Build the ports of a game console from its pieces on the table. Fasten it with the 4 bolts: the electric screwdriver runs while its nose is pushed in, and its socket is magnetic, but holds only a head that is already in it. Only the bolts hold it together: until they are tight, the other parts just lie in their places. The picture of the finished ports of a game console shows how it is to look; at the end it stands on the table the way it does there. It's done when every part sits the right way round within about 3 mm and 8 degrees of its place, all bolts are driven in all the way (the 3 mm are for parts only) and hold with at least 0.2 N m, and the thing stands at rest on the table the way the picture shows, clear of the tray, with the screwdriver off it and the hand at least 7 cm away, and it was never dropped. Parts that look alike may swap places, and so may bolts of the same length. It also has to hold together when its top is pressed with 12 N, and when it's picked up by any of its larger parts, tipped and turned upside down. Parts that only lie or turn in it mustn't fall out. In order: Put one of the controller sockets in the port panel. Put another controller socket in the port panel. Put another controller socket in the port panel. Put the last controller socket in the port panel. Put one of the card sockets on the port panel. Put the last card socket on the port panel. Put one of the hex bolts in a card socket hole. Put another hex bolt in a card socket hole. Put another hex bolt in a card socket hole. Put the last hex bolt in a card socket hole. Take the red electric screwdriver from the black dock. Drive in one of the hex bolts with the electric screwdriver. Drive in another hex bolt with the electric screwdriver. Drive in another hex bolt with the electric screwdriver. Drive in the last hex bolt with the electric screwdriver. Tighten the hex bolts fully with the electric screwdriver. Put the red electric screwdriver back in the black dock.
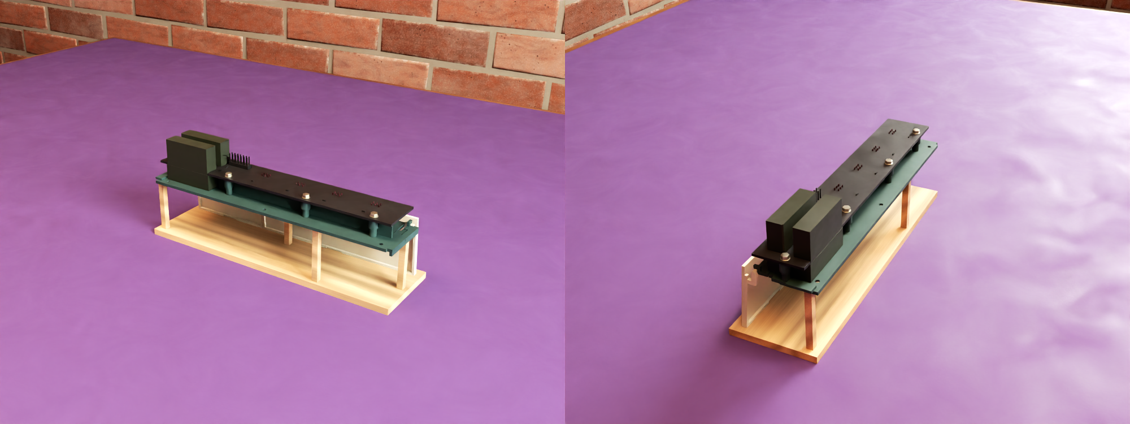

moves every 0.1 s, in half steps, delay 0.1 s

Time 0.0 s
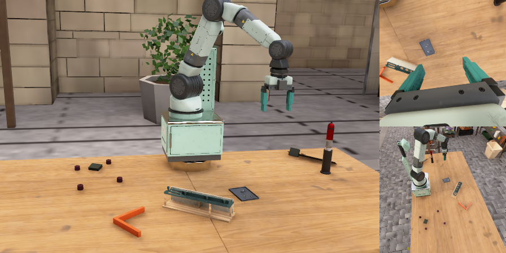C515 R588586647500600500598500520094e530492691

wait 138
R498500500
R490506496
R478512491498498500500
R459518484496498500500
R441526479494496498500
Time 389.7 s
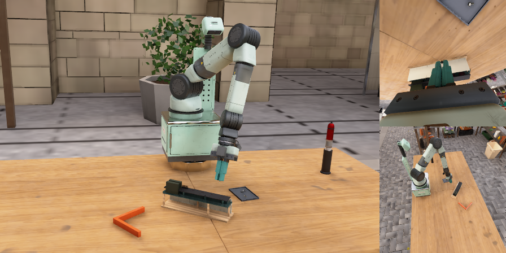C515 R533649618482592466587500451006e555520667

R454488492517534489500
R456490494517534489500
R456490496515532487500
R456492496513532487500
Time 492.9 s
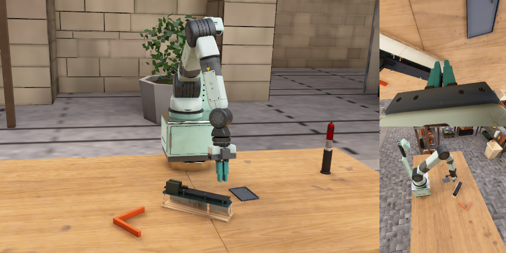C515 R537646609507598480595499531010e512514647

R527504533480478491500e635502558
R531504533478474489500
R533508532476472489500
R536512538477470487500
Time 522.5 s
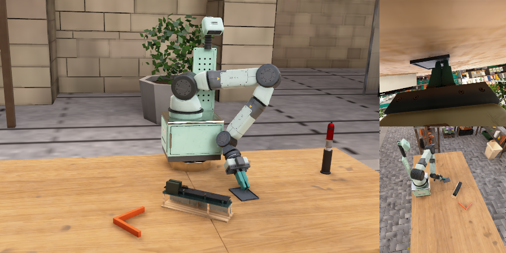C515 R564667642531564430592500540006e587560690

hold
R502502500500500500494
hold
hold
hold
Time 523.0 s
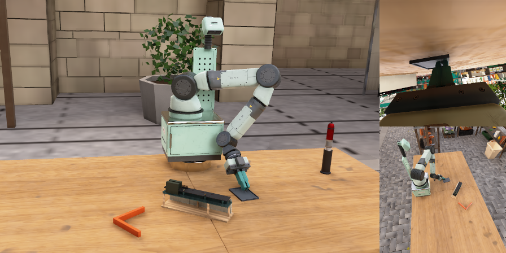C515 R564667642531564429592500540005e587560691

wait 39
R500498498
R498492498
R496482496502502502500e496474502
R492472492506504502500
R489462481512508505500
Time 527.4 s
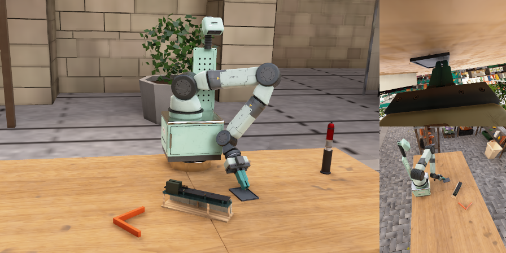C515 R563666641530564430592500539005e587558691

R481458467516512507500
R476460455524516507500
R470466447530518509500
R469468443532520509500
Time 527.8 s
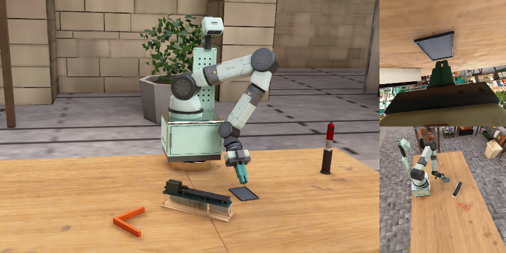C515 R559657634521575437595499530005e575535680

R471470441532520509500
R469474441534520508500
R467476440534522506500
R467480442534522504500
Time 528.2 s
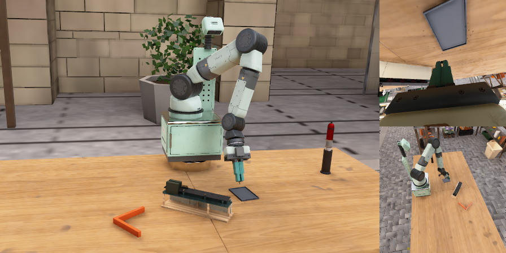C515 R554652623509587452598500518005e561523671

R471480441534520504500
R471480439534520504500
R471480441534520502500
R471484441534520500500
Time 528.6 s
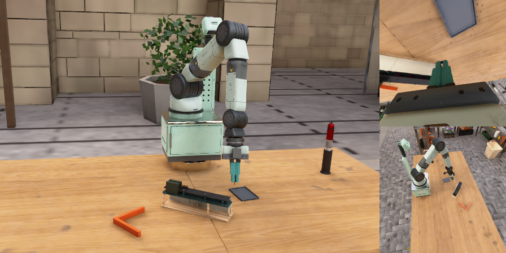C515 R547647611501596473600500503005e540516658

R471484441534522498500
R473486443534522496500
R473486443534522496500
R475490443534520494500
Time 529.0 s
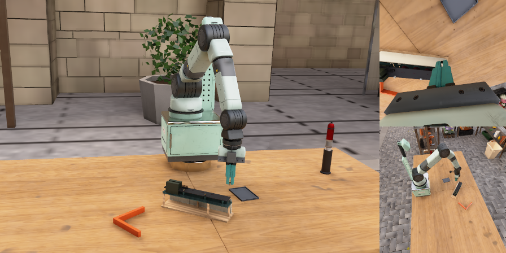C515 R541644598500600496599500488005e522520645

R477494445534520494500
R477496445532520491500
R475498443532522491500
R477500445531520489500
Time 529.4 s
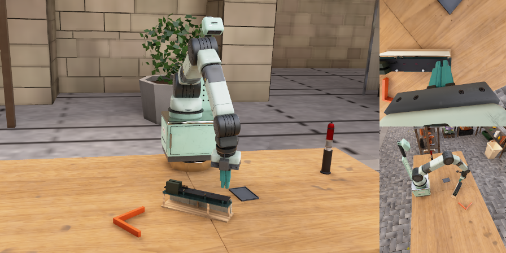C515 R536642587506598520596500473005e513532635

R482504453526518491500
R491510472520514493500
R497518488516510495500
R502524504510506496500
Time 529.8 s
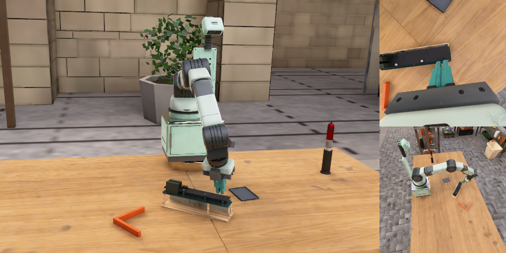C515 R532643577516591538592500460005e508554626

R507526514
R509522516
R508514510
R504508506
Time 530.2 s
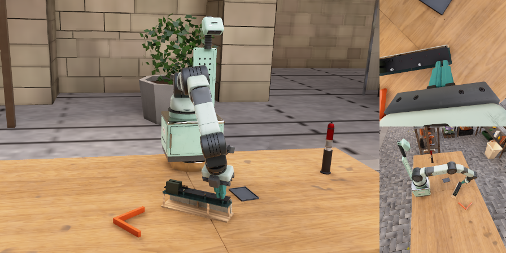C515 R533647579518590540591500458005e508555625

hold
hold
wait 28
R500504498
R498506498
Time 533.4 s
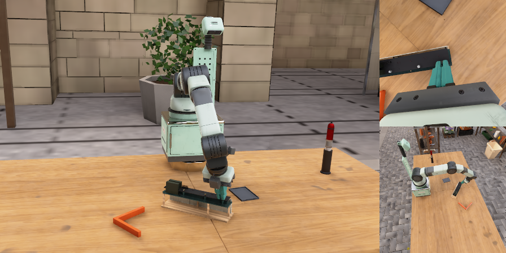C515 R534648580518590540591500459005e508555625

R498508498
R498508498
hold
R500504502
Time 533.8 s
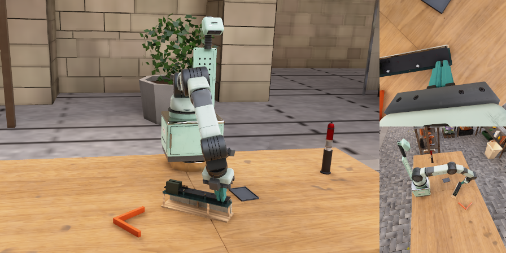C515 R533650579518590540591500459005e508557625

R500504502
R500506502
hold
hold
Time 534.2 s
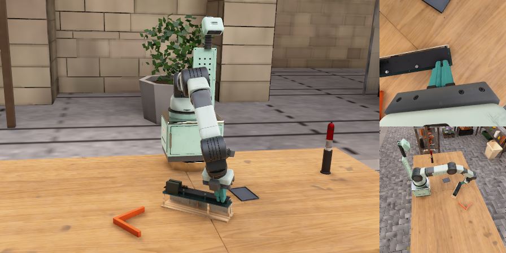C515 R533651580518590540591500459005e508557625

R500500502
hold
R498500500
hold
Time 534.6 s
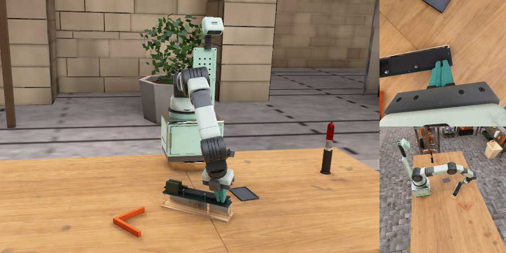C515 R533651580518590540591500459005e508557625

R500500498
hold
R502500498
R502502500
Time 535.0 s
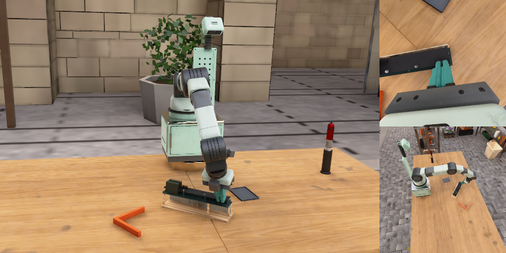C515 R533651580518590540591500459005e508557625

hold
R498500502
hold
hold
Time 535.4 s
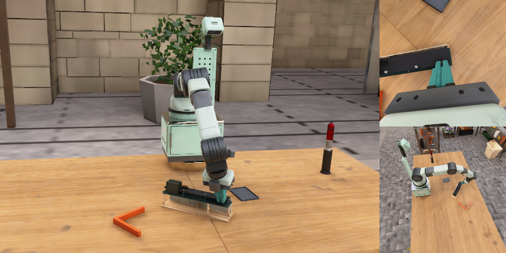C515 R533651580518590540591500459005e508557625

hold
hold
hold
hold
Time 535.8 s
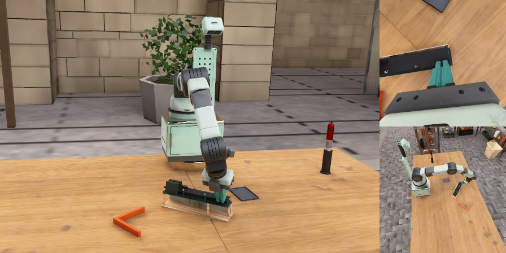C515 R533651580518590540591500459005e508557625

hold
R500502500
hold
R500504500
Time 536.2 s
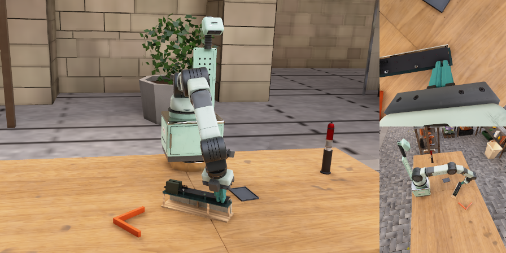C515 R533651580518590540591500459005e508557625

hold
R500504500
hold
hold
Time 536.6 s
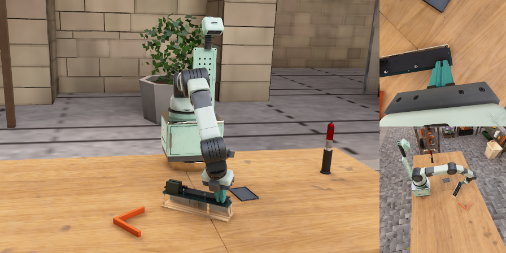C515 R533651580518590540591500459005e508557625

hold
hold
hold
hold
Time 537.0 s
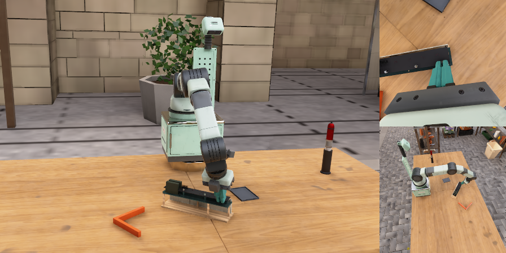C515 R533651580518590541591500459005e508557625

hold
hold
hold
hold
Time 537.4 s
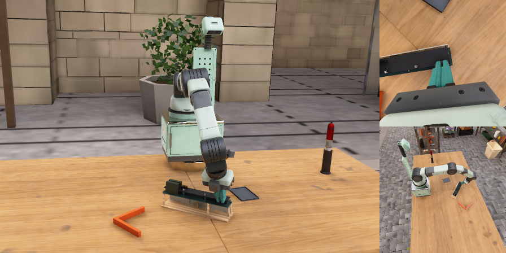C515 R533651580518590541591500459005e508557625

hold
hold
hold
hold
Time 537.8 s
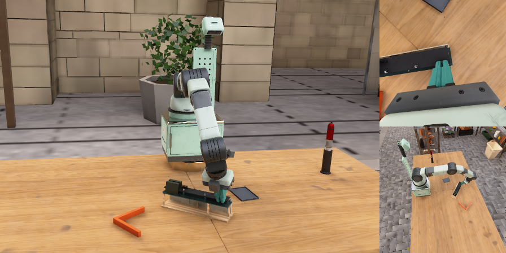C515 R533651580518590541591500459005e508557625

hold
hold
hold
hold
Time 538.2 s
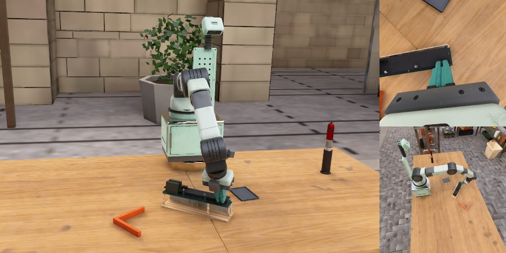C515 R533651580518590541591500459005e508557625

hold
hold
hold
hold
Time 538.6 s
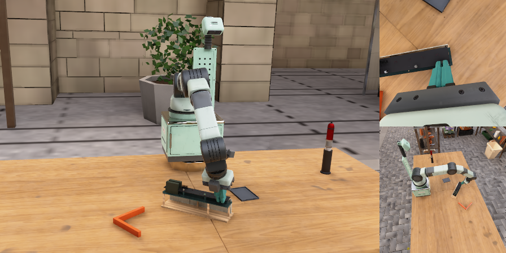C515 R533651580518590541591500459005e508557625

hold
hold
hold
hold
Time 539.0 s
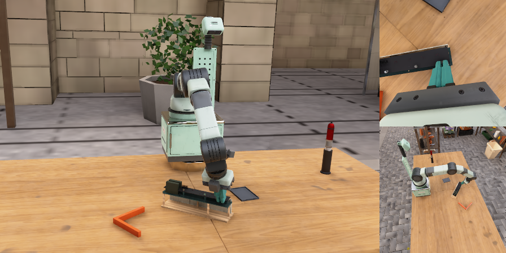C515 R533651580518590541591500459005e508557625

hold
hold
hold
hold
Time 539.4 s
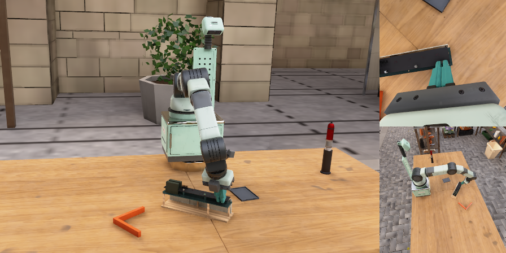C515 R533651580518590541591500459005e508557625

hold
hold
R500502500
R502502498
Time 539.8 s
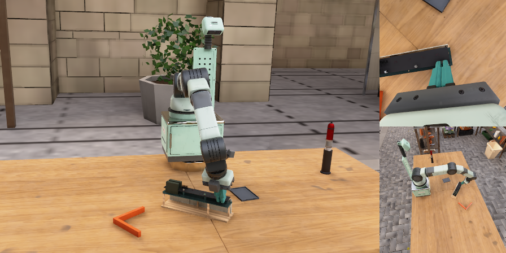C515 R533651580518590541591500459005e508557625

R502500500
hold
R498500502
hold
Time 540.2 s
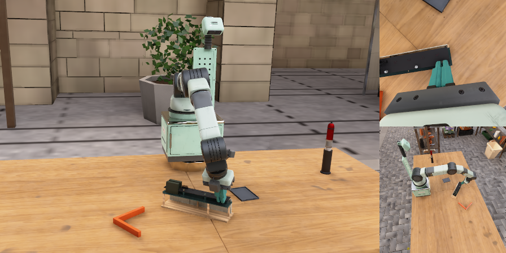C515 R534651580518590540591500459005e508557625

R496500500
hold
R500502498
hold
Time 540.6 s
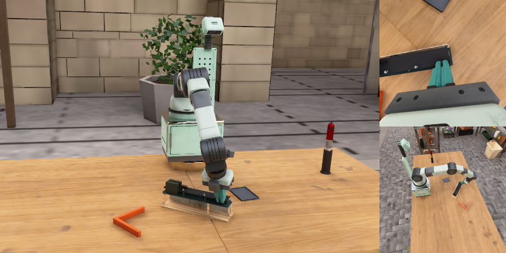C515 R533651580518590540591500459005e508557625

R502502498
R502502498
R502502500
hold
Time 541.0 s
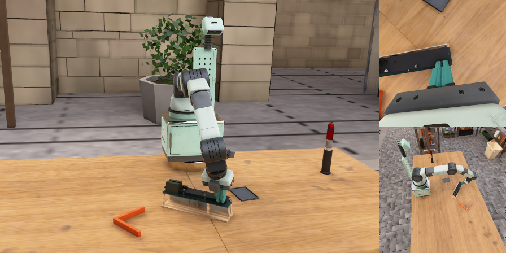C515 R533651579518590541591501459005e508558625

R500502502
R498502502
hold
hold
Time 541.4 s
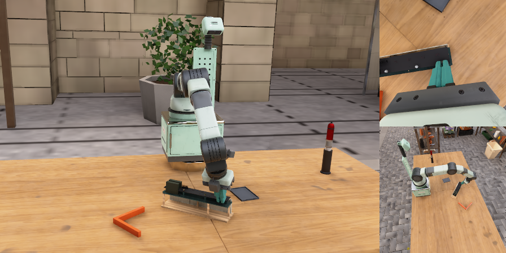C515 R533651579518590540591500459005e508557625

R500502500
R502502500
hold
hold
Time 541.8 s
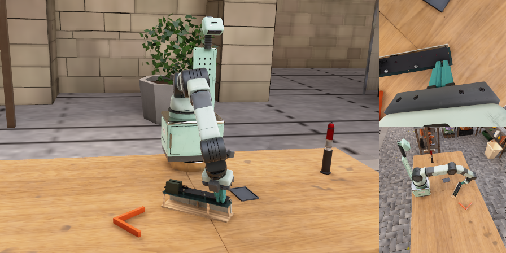C515 R533651579518590540591500459005e508558625

hold
hold
hold
hold
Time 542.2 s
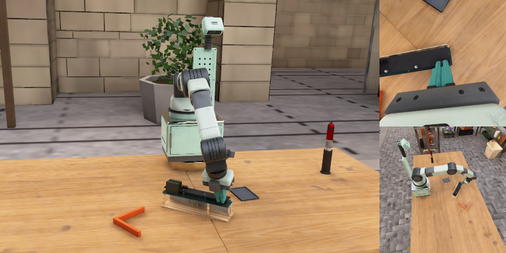C515 R533651579518590540591500459005e508558625

hold
hold
hold
hold
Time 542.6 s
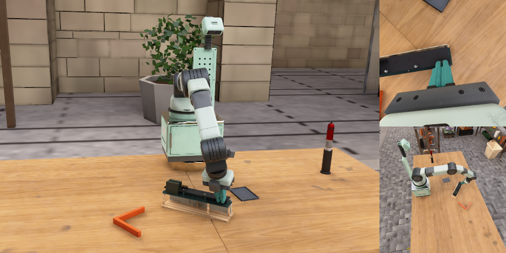C515 R533651579518590540591500459005e508558625

hold
hold
hold
hold
